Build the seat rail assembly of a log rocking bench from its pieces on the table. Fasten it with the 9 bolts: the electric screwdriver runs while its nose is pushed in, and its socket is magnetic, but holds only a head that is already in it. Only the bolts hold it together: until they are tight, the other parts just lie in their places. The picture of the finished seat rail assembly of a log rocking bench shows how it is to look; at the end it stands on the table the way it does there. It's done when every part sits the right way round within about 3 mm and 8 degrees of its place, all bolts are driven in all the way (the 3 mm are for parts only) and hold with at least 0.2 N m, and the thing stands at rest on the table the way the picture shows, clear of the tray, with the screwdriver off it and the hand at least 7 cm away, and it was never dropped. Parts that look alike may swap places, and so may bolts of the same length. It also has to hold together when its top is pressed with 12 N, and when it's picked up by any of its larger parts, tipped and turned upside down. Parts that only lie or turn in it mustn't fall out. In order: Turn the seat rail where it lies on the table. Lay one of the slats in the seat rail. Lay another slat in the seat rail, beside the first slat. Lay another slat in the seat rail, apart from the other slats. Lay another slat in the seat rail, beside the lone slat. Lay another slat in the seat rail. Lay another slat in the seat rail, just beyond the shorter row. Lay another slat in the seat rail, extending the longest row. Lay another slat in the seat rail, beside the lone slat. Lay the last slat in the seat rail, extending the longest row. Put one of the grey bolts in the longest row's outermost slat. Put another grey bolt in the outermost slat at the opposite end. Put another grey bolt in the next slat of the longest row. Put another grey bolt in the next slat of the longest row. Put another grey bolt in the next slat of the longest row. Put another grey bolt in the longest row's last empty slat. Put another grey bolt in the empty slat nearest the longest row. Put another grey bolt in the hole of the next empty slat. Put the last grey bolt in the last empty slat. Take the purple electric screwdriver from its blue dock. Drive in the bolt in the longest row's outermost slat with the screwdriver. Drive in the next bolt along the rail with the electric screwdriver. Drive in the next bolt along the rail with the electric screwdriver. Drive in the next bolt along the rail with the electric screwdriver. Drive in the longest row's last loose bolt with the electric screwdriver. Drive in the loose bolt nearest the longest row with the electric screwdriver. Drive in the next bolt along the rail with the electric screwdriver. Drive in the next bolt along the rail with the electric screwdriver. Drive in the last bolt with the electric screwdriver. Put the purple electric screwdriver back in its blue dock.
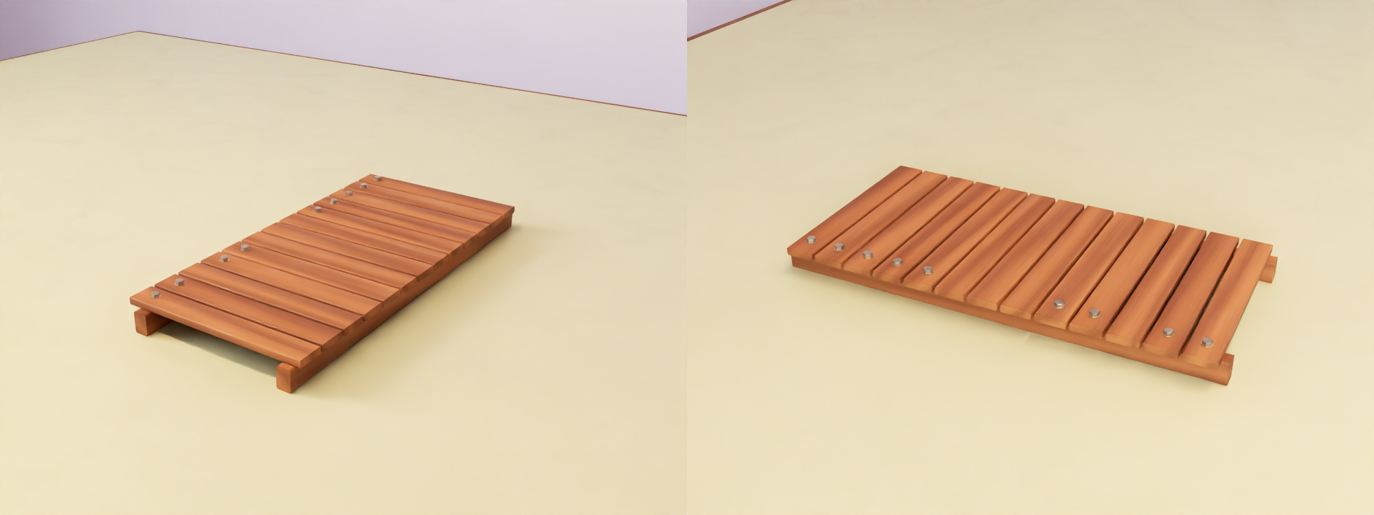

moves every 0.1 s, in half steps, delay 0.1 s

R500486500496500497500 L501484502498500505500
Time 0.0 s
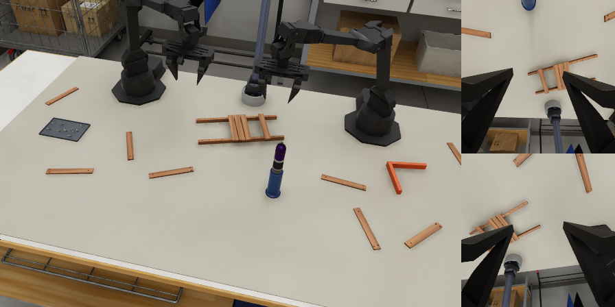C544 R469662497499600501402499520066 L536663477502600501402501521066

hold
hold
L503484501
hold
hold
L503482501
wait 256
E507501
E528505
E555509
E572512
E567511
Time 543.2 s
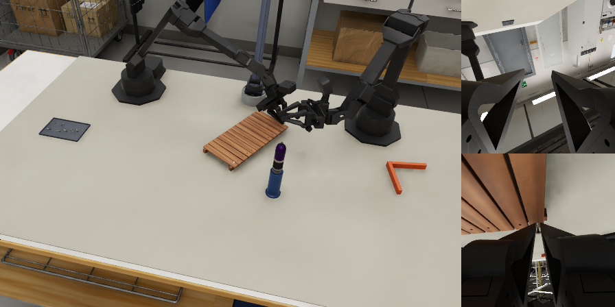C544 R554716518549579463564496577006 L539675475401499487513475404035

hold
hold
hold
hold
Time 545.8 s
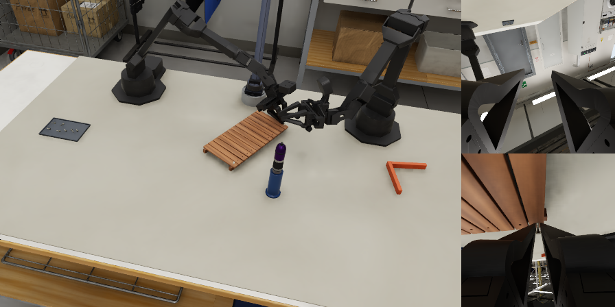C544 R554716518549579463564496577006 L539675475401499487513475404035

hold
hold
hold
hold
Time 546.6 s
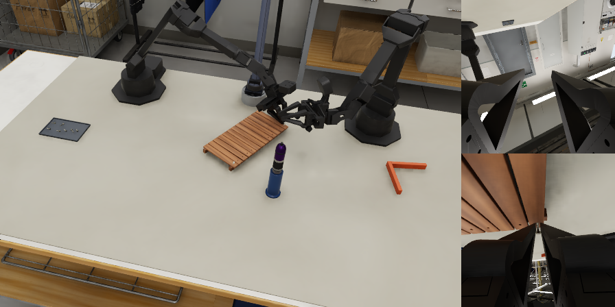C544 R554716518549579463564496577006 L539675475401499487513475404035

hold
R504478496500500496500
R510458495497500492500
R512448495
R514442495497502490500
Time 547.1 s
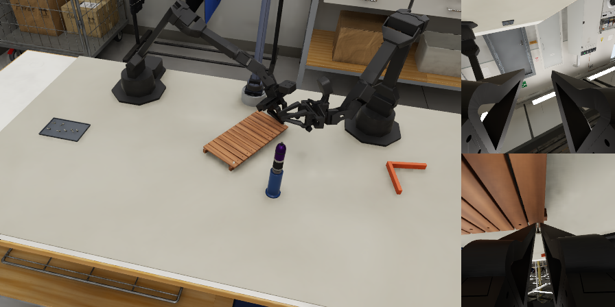C544 R554716518549579463563496577006 L539675475401499487513475404035

R514438495
R514440495
R512442495
R510444495497500490500
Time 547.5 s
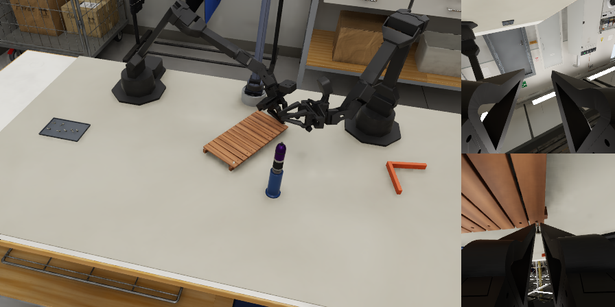C544 R554715518549579463564497577006 L539675475401499487513475404035

R508460495497500492500
R504480496500500496500
R504490496
R502494496
R501498494
R501498494
R503496494498500498500
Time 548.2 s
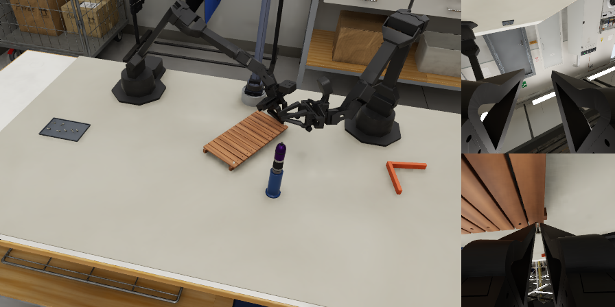C544 R554716518549579464564496577006 L539675475401499487513475404035

hold
hold
hold
hold
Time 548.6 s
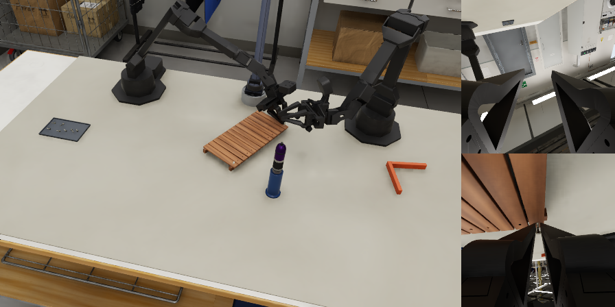C544 R554716518549579463563496577006 L539675475401499487513475404035

hold
hold
hold
hold
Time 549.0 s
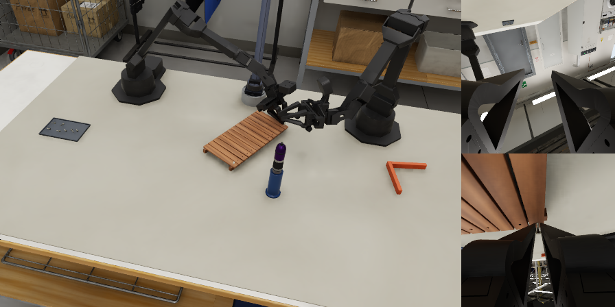C544 R554716518549579463563496577006 L539675475401499487513475404035

hold
hold
hold
hold
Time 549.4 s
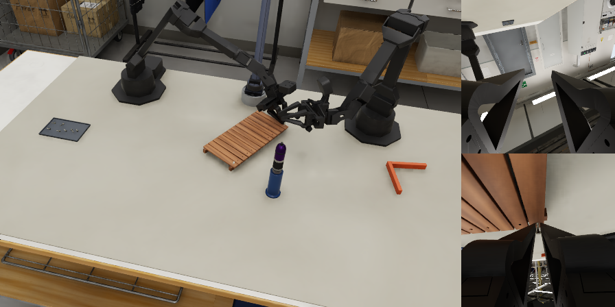C544 R554716518549579463563496577006 L539675475401499487513475404035

hold
hold
hold
hold
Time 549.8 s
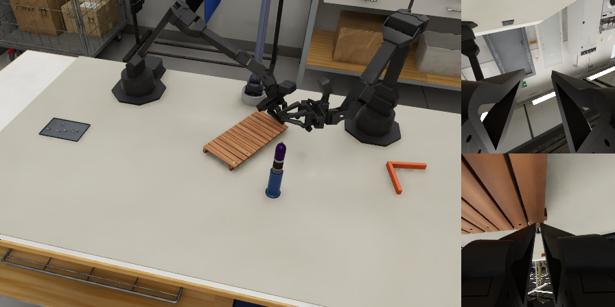C544 R554716518549579463563496577006 L539675475401499487513475404035

hold
hold
hold
hold
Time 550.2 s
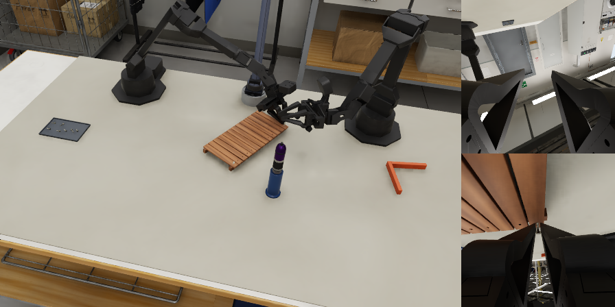C544 R554716518549579463563496577006 L539675475401499487513475404035

hold
hold
hold
hold
hold
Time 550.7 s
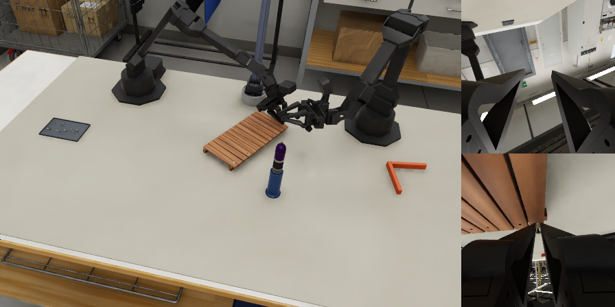C544 R554716518549579463563496577006 L539675475401499487513475404035

hold
hold
hold
hold
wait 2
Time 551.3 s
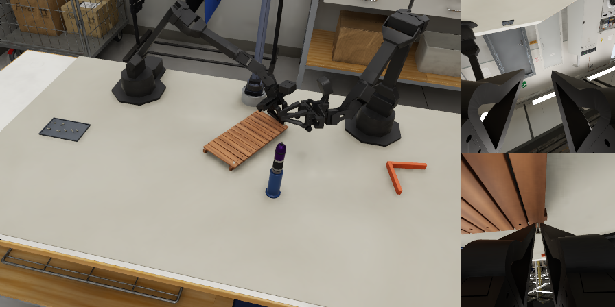C544 R554716518549579463563496577006 L539675475401499487513475404035

hold
hold
hold
hold
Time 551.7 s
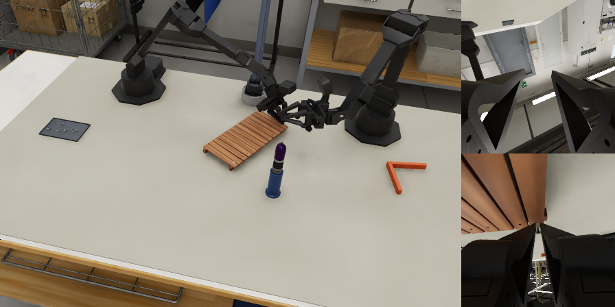C544 R554716518549579463563496577006 L539675475401499487513475404035

hold
hold
hold
hold
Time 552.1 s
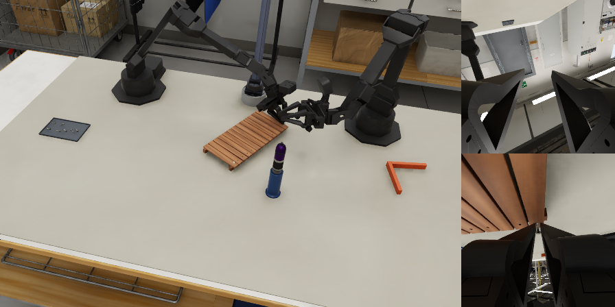C544 R554716518549579463563496577006 L539675475401499487513475404035

hold
hold
hold
hold
hold
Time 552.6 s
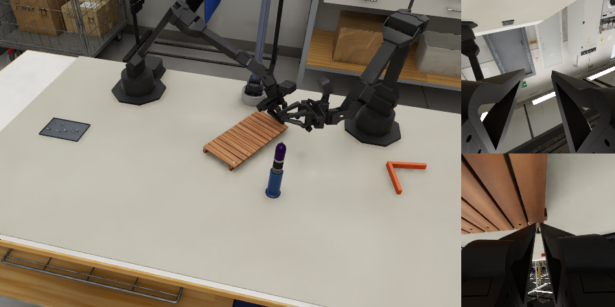C544 R554716518549579463563496577006 L539675475401499487513475404035

hold
R503486494500500496500
R510466495499500494500
R512450495497500490500
R514442495
